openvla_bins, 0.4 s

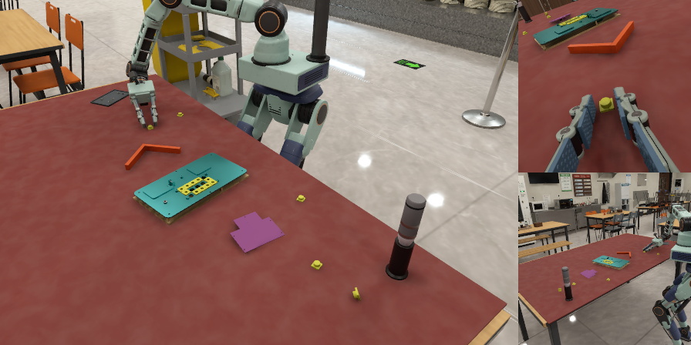R -405 -190 1446, 32 80 -51, -94 20 -28, 29. Base. Camera 671, -1 -83 -56

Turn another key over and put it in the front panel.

128 129 129 128 128 128 53 128 128 128
